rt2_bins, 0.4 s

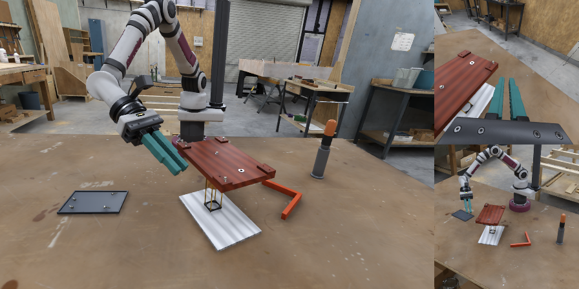R 520 -55 197, 58 65 -50, 74 -67 -2, 10. Camera 910 -54 407, -91 16 -38, 15 99 7

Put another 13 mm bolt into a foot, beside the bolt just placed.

0 105 59 102 80 171 116 223
